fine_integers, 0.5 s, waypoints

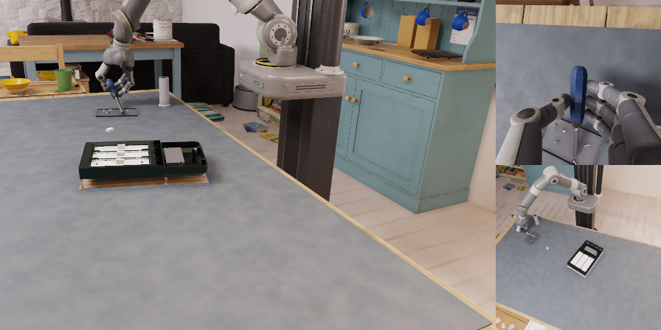R 532 -438 74, 16 -32 -93, -98 -12 -13, 21, tips 0 -24 175, 30 20 178, 0 20 178, -30 21 178. Base. Camera 809 1403 490, -40 -84 -37, -91 41 5
53226,-43813,7368,21983,-19868,5207,2114,0,-2413,17545,3034,2003,17788,0,2031,17796,-3034,2052,17829,0,0,0

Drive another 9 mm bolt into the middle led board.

54806,-44516,9183,22980,-19041,5337,605,0,-609,16846,3034,932,17397,0,1125,17493,-3034,1014,17496,0,1,-4
